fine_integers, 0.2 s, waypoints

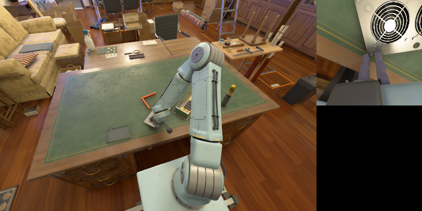R 429 42 798, 12 11 -99, 68 -73 0, 12. Base. Camera 14 161 1523, 62 -20 -76, -30 -95 0
42905,4241,79839,-28626,-11250,-2392,1201,0,0,0

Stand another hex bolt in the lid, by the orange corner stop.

42803,4216,80758,-28712,-11152,-2277,1151,0,67,0
